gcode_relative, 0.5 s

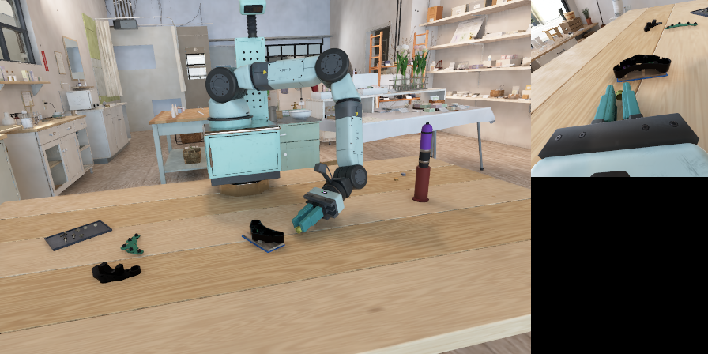R 432 89 33, 46 -83 -32, -87 -49 0, 16. Camera 1149 -133 392, -94 18 -29, 20 98 -6

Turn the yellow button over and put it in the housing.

G91 G1 X0.6 Y0.3 Z-8.0 A0.0 B0.0 C0.0 S12.7
